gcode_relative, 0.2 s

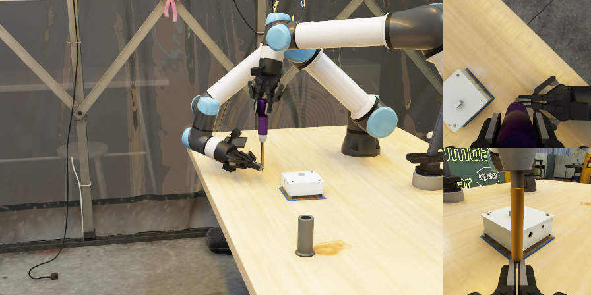R 547 -136 63, -69 70 -20, 71 71 0, 1. L 529 -119 266, 22 20 -95, 71 -71 1, 32. Camera 979 1712 656, -16 -95 -27, -99 17 -1

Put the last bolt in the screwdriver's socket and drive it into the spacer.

T1 G91 G1 X0.0 Y0.0 Z0.0 A0.0 B0.0 C0.0 S0.1
T2 G91 G1 X0.0 Y0.0 Z5.1 A0.0 B0.0 C0.0 S21.8
